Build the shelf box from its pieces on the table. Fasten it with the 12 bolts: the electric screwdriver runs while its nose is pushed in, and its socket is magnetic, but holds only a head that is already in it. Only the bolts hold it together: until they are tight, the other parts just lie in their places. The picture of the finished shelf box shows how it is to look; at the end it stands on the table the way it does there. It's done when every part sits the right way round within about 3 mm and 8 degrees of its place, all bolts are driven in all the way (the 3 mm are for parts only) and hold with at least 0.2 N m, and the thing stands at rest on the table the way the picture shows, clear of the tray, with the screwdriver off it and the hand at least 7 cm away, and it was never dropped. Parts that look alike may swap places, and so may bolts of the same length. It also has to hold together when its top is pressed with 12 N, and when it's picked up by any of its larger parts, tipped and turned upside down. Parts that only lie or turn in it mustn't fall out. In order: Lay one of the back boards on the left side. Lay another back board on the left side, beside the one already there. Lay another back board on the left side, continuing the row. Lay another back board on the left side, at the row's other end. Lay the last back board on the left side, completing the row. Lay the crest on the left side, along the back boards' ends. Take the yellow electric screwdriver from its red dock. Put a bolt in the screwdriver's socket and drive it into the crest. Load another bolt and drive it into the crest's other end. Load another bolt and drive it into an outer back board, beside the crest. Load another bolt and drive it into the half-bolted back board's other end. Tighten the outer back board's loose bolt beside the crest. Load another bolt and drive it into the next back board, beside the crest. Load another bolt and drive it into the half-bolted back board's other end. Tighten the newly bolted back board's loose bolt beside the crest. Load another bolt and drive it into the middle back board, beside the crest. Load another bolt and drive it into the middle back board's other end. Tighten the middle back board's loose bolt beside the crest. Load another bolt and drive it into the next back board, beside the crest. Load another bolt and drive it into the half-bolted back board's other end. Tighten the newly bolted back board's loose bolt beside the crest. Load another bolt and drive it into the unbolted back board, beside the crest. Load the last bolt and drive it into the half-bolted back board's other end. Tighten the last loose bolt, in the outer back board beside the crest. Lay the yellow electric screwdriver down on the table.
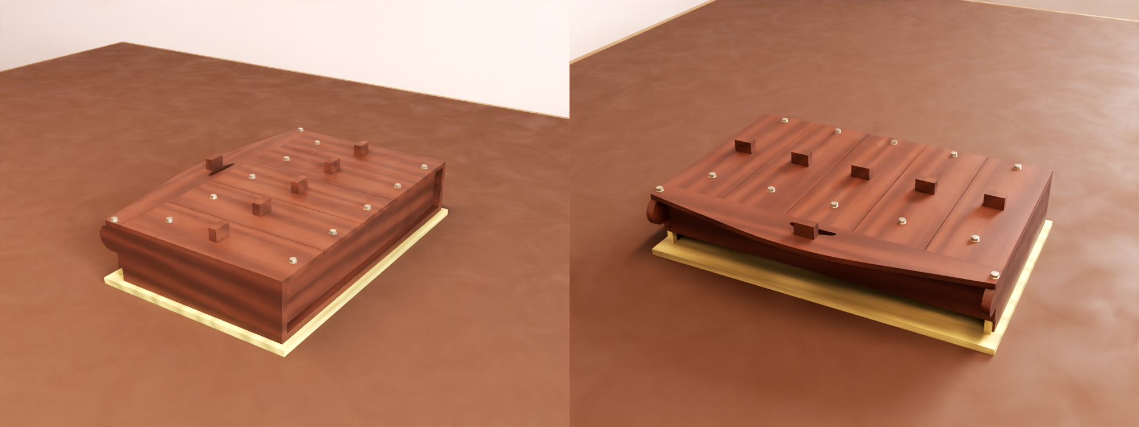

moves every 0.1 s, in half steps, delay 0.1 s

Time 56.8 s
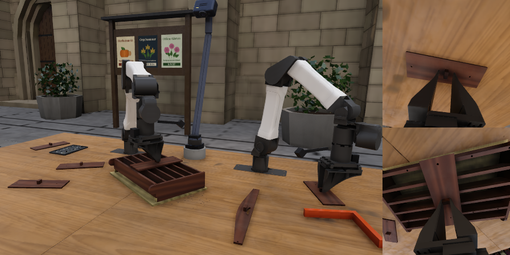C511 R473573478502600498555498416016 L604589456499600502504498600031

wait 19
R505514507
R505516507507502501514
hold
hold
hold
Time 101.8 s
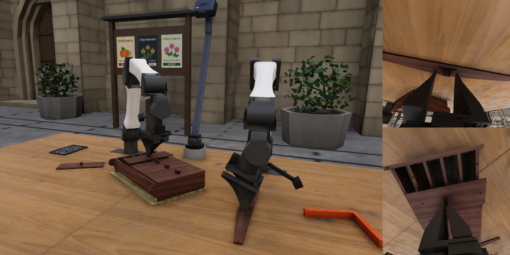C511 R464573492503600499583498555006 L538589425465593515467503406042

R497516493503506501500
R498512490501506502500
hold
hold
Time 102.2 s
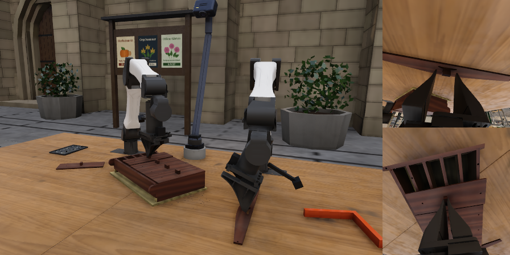C511 R464574492503600500584498555006 L538589425465593515467503406042

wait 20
R497504488497504499500
R496498486495504498500
R496496486
R498496486495502498500
hold
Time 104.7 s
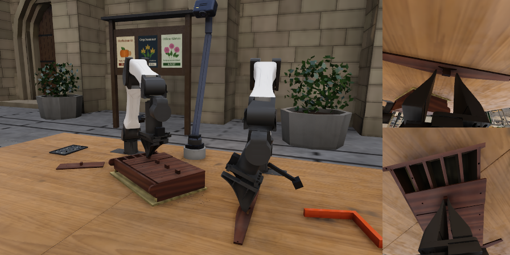C511 R463574492503600499584498554006 L538589425465593515467503406042

hold
hold
hold
hold
hold
hold
hold
hold
hold
hold
hold
hold
hold
hold
hold
hold
hold
hold
R502496490
R509496492495498498500
R514496492
R514496492495496498500
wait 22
R509498492
R508504492497498499500
R508506492497498499514
R506506493
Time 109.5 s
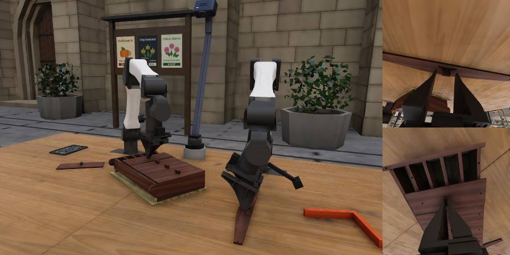C511 R464574492503600499584498555006 L538589425465593515467503406042

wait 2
R506498493
R506482493492498497500
R504466494487498495500
R498454495482498493504
R487440495476498491503
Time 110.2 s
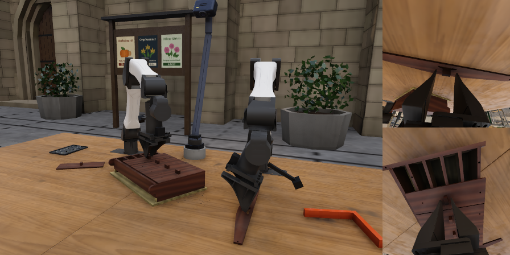C511 R464574492503600499584498555020 L538589425465593515467503406042

R469428498469498489500
R443430505467500490503
R413442516467504495500
R390458522471508498503
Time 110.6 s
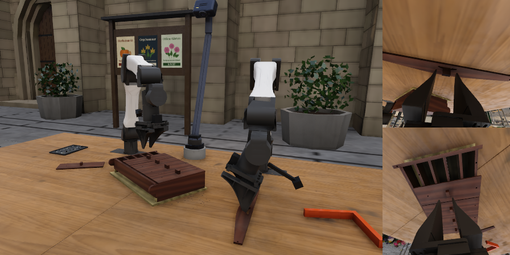C511 R460565492508599487584500554026 L538589425465593515467503406042

R379476527472510501500
R376492526476512504500
R372510517482514508500
R368528508487516510500
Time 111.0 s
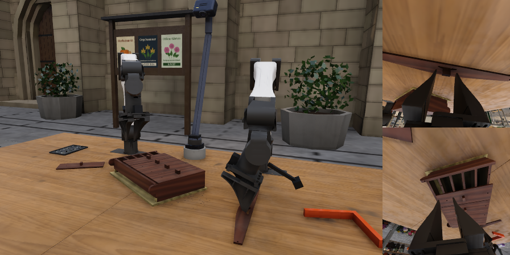C511 R443561497507597476588505547029 L538589425465593515467503406042

R359548498497518512500
R357560497503518512500
R355560503505518511500
R357562513507518510500
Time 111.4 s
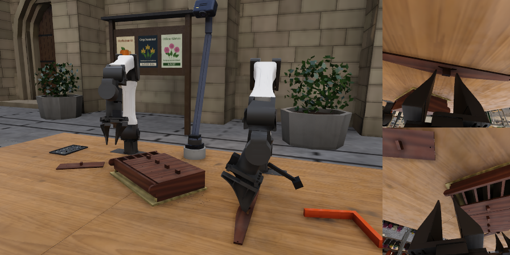C511 R424566499500597475593509535029 L538589425465593515467503406042

R358564525508518509500
R365564540510518509500
R373562549511518506500
R389562555512518503500
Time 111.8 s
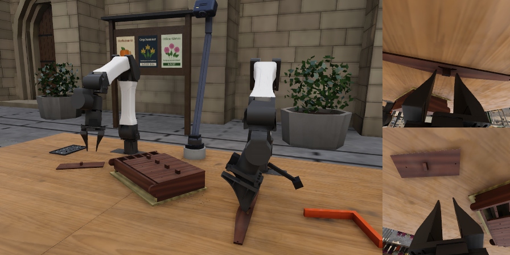C511 R404574504494598480597510522029 L538589425465593515467503406042

R409562555515516500500
R435564550518512496500
R461564541519506494500
R481560532521502493500
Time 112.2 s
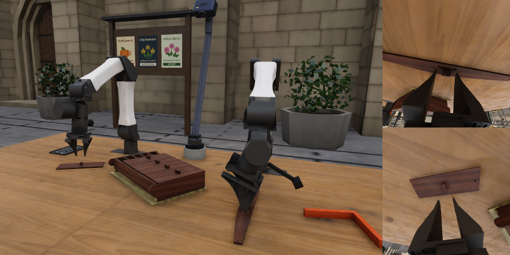C511 R390581512493599487599508511029 L538589425465593515467503406042

R493554525521498493500
R497546519517496495500
R498538516514498496500
R497528512510498498500
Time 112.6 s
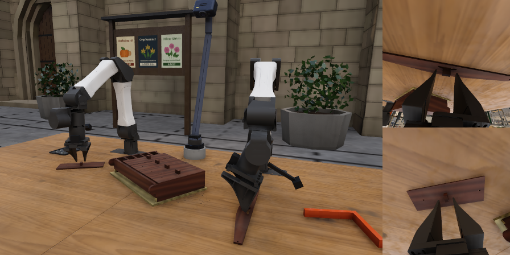C511 R390588515497600496599503511029 L538589425465593515467503406042

hold
hold
hold
hold
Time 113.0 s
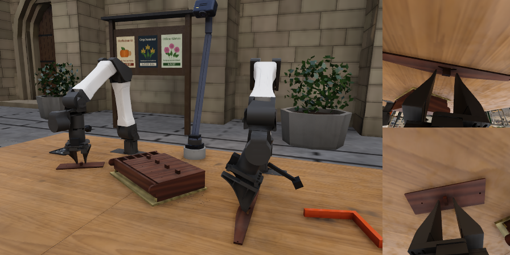C511 R390589515498600498599502512029 L538589425465593515467503406042

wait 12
R494512507503498501471
hold
hold
hold
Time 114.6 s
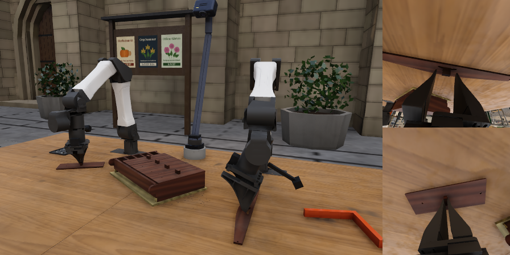C511 R390589515498600498599502512006 L538589425465593515467503406042

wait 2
R498510505
R496498502499498503500
R495484498493500505500
R495460489485502511500
R499434478478504514500
R514410468470506515500
R535396461466508513500
R561390454467508506500
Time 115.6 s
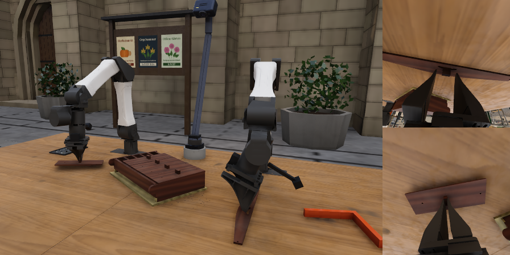C511 R390584513494599491599507511006 L538589425465593515467503406042

R583386450468506501500
R602394453472500497500
R617406458477494493500
R630436467491486489500
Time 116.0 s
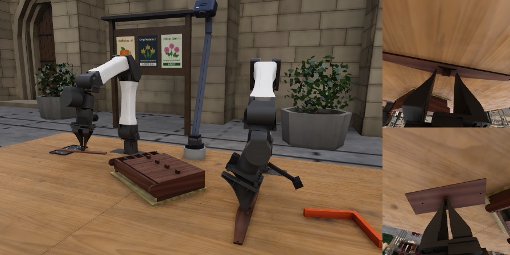C511 R398570506490596475599513510006 L538589425465593515467503406042

R639464474503480488500
R643486483512474488500
R645500491518470490500
R643508503523468492500
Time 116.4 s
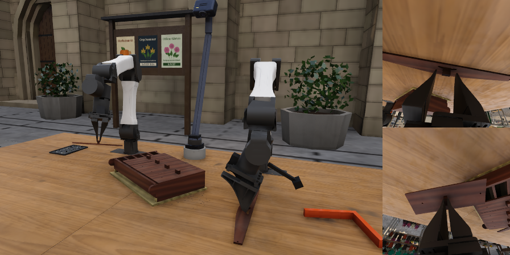C511 R417562500497595470597510523006 L538589425465593515467503406042

R644510513524468496500
R641510523525468498500
R633512529524470500500
R607518530525476502500
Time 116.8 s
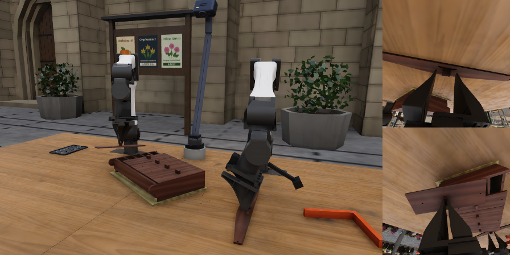C511 R439565500505598479590505542006 L538589425465593515467503406042

R577526527526482504500
R548530520524492505500
R528530514522498506500
R515522509517502504500
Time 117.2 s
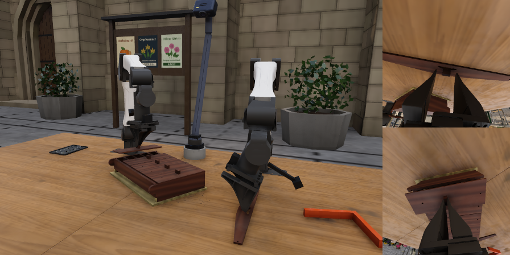C511 R453568503505599491584501555006 L538589425465593515467503406042

R509514505512502503500
R507506501
hold
R508498499
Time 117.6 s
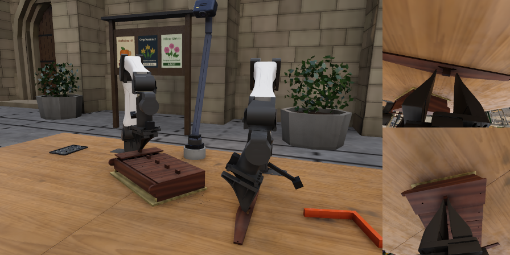C511 R453572505503600498584499555006 L538589425465593515467503406042

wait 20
R502504499504500500500
R497510499505500502500
R497514499506500504500
R497516499506500504500
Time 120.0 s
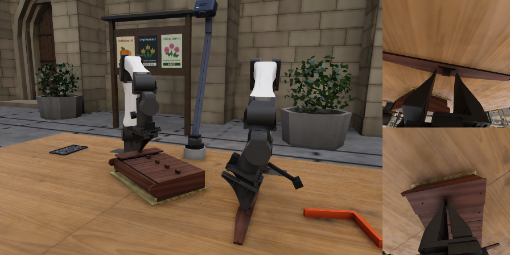C511 R453572505503600498584499555006 L538589425465593515467503406042

R504514498
R508512494501500502500
R512510493
R514508492497502499500
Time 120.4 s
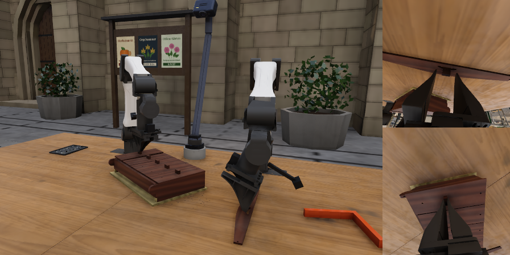C511 R453574505502600500584499555006 L538589425465593515467503406042

hold
R511506491
hold
hold
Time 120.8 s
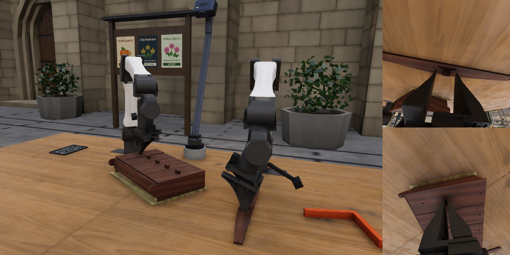C511 R454574504502600500584499555006 L538589425465593515467503406042

hold
hold
hold
hold
hold
hold
hold
hold
hold
hold
hold
hold
hold
hold
hold
hold
hold
hold
hold
R506504493
R504500489497500499500
R503498488495500498500
hold
R503498488
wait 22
L499496498498500501460
L499496498498500501460
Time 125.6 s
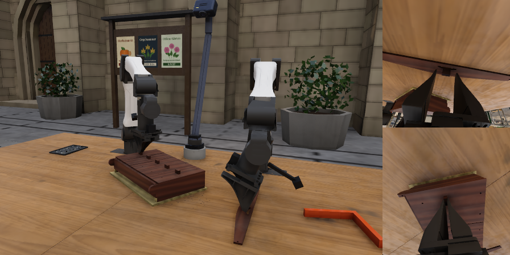C511 R454574504502600499584499554006 L538589425465593515467503406042

L499496498498500501460
hold
hold
R503504492497500499500
R501508493500500500515 L498492496496500500500
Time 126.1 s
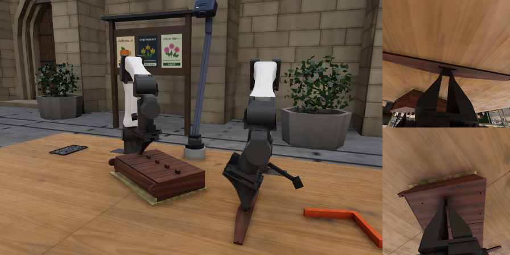C511 R454574504502600499584499554006 L538589425465593515467503406016

R501508493500500500514 L499480492492500501500
R501504493 L497464488487498501500
R503490492495500498500 L496444482481494502500
R502474490487500495500 L492422477476490500500
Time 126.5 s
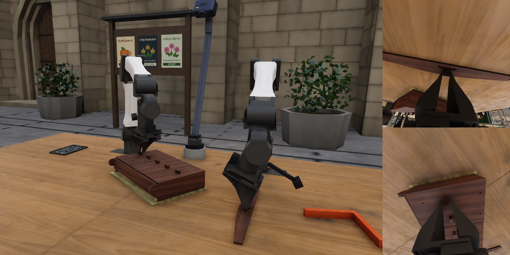C511 R454574504502600499584499554020 L538589425465593515467503406016

R503456488479502492500 L482400475471484499500
R499438483471508489500 L470386476471476498500
R486428473466516487504 L452378480473470499500
R467432464468528488500 L437372486474464500500
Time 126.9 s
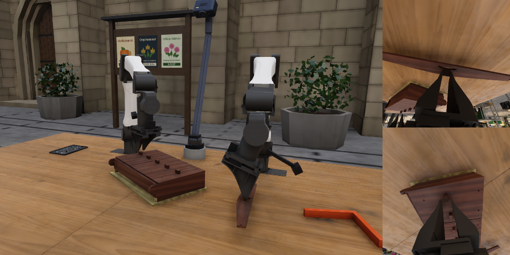C511 R454570503504600493584500554021 L536579423465594504472493404016

R436458454477544493497 L426370495477458503500
R412482445488556497496 L417374506481454506500
R395494445493564499500 L410400513489452505500
R383500448496568500500 L405430518499452503500
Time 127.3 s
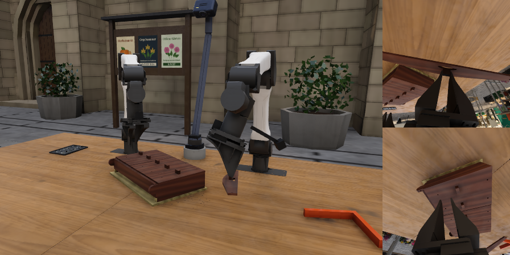C511 R445565499505599484593501537020 L524564421463592489486483403016

R377504454498570501500 L405460522505452502500
R370508463500572500500 L405484527511450500500
R368508473500572500500 L402510530516450497500
R366508483500572500503 L398524536520448496500
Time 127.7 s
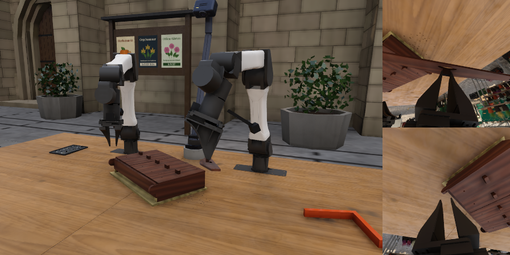C511 R427566495500599484600501505020 L509555424462591481503481402016

R365508491500572500500 L393522540518450496500
R363510501500570500496 L391516546515450500500
R363510512500570500500 L389514551512450501500
R361512522500570500500 L388516558512448501500
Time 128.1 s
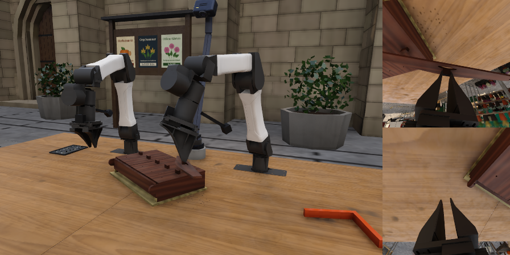C511 R407568495496599487596500471018 L493558429466592482520488403016

R366512528500568500500 L386520563512448501500
R371512535500566500500 L386524568512448503500
R373512545500566500500 L386528574512448503500
R374514555500568500503 L387528580511448506500
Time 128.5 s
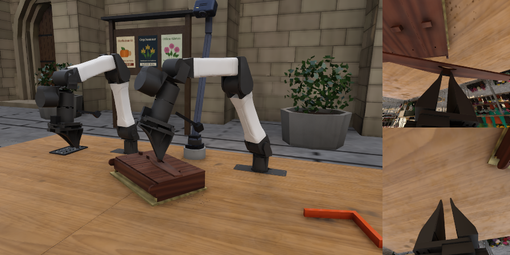C511 R389569502493599490582500442018 L476560438466592480537494407016

R373514569500570500500 L386530589510448507500
R376514581500572500495 L389532595510452507500
R382514589500572500500 L400534592509458505500
R387516596500572500500 L415538581507466501500
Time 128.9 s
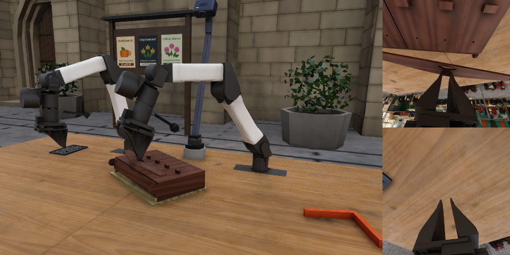C511 R371571513492599494558500419014 L459563451466591478553500415016

R395516603500570500500 L441542561505472498500
R400518610500570500500 L464546542504480494500
R408520619500570500500 L484548524502486490500
R415520625500570500500 L496544511501490488500
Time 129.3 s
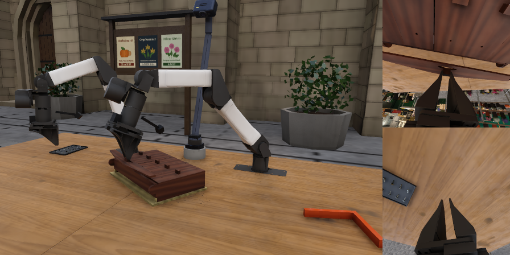C511 R357573530492600497528500404014 L449567461467592478561503421016

R423520634500570500503 L501536502
R430520640500570500497 L500528500500496491500
R440520647500570500500
R450520651500570500500
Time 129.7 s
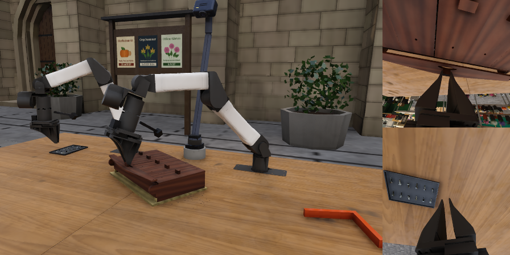C511 R348576550494600500494500400011 L449571462470593478563502422016

R464520642500564500500
R475518627500556500500
R481516596501542502500
R483512566501530502500
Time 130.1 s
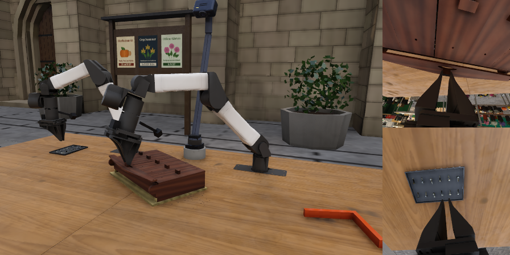C511 R345578571496600502464500407011 L449571462471593478563502422016

R484508538
hold
hold
hold
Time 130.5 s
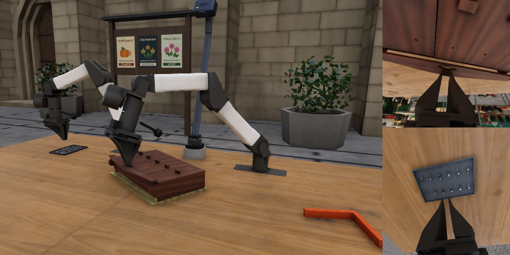C511 R345579577496600502456500410011 L449571462471593478563501422016

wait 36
R486504504502502504500 L500514500
R492502501503500512500 L499520498
R500500500506498519500 L498526496502500495500
R514506498506496524500 L498530496
R531508495506494524500 L499534498504500494500
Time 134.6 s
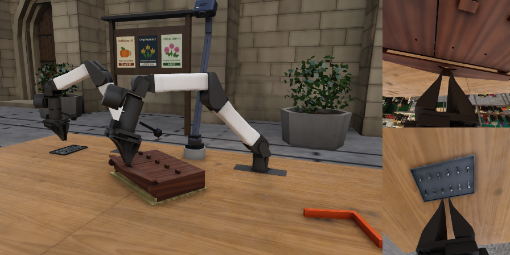C511 R345580577494600502456499410011 L449571462471593478563501422016

R533512494503494521500 L502532504506502493500
R530522493499494513500 L504526509508504492500
R524540494496496502500 L505522511
R520550496494496492500 L507520512
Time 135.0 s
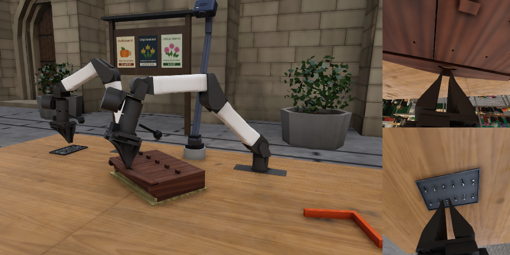C511 R352583576489599503457498410011 L449573462472594479563501422016

R511542495494496492500 L507520512508504492500
R505536498
R505530498497496493500
hold
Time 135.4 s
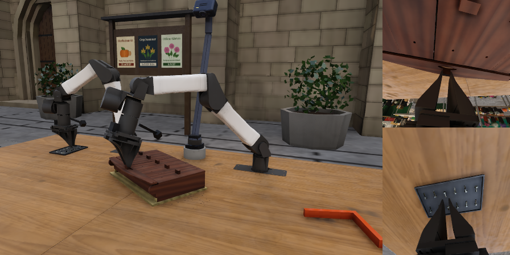C511 R354587575492600501458498409011 L449573462472594479562502422016

hold
hold
L502518505505504496500
hold
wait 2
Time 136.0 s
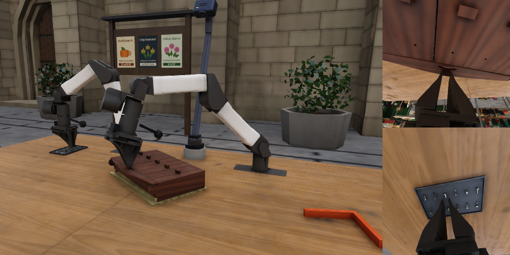C511 R354588575493600501458498409011 L450574462473594481562502422016

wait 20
R498516496 L503524503504502494500
R495518493499498498500 L505532502503500492500
R494520492 L508540503504500489500
R495520493500498496500 L513546505505500487500
R495520493 L516556506506500484500
R497520493 L521564508507500482500
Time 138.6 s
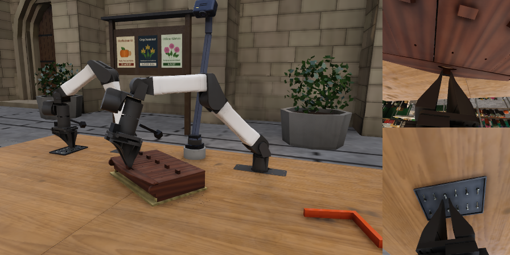C511 R354589575494600501458499409011 L450574462473594481562502422016

R496518495500498496500 L522566510508500479500
R496516495 L521564508
R497516497 L513546505505500487500
L503522501502500495500
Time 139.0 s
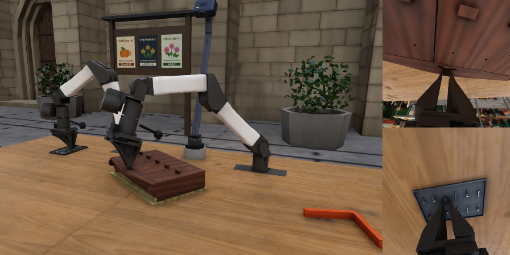C511 R354590575496600501459499409011 L450574462473594481562502422016

L497516499501500497500
L497514499
hold
L497516499501500497500
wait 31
R495510498 L498516501501500497514
R496504500500500500500
R498498501 L497510499
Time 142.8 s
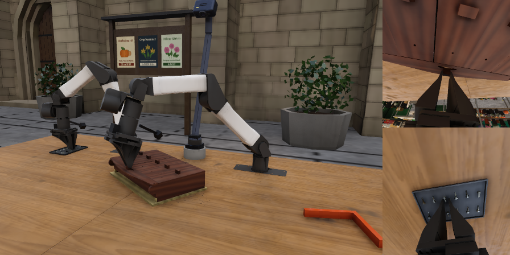C511 R354590575496600501459499409011 L450574462473594481562502422018

R498496501501502502500 L497482499498500505500
L495452498497500512500
L495432493492500517500
L495418485490498522503
L499400468489496529500
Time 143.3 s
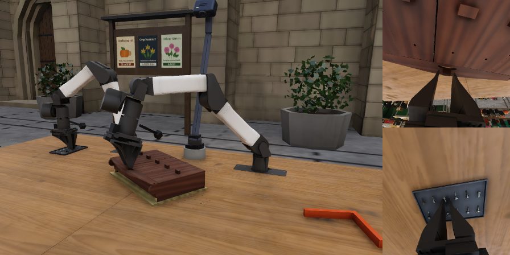C511 R354590575496600501459499409011 L450573462472594480562502422031

L507394447486492532500
L526402414486486532500
L545418384485480531500
L565432364484474529500
